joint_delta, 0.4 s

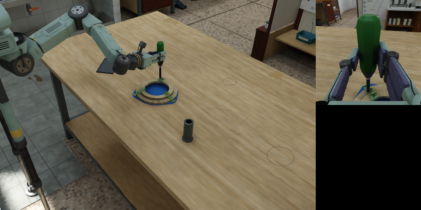R joints -14 107 102 113 154 99 -110, 812 -265 169, 97 14 -20, 14 -99 0, 33. Torso joints 566. Base. Camera -44 -1311 927, 49 61 -62, 78 -63 0

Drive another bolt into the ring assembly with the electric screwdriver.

R499499499497500495500487
